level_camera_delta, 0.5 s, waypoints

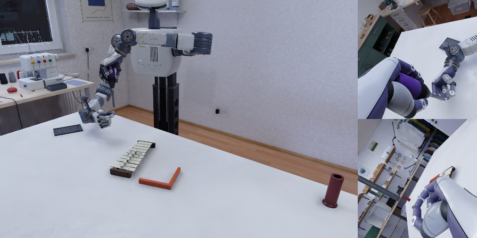R -314 472 1202, 98 -17 -1, -1 0 -100, 0, tips 18 39 106, 19 51 108, 7 45 63, -10 43 56, -22 42 51. L -321 295 1202, 1 100 -1, 99 -1 15, 27, tips 15 -23 124, 24 -65 125, 6 -65 125, -10 -44 56, -22 -42 51. Base. Camera 617, 0 38 93, 100 -1 0

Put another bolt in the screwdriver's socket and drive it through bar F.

R500500500t503519488i504482486m500500501r500500500l500500500 L500505501500500500485t504465486i498515495m499514494r500500500l500500501 B500500500
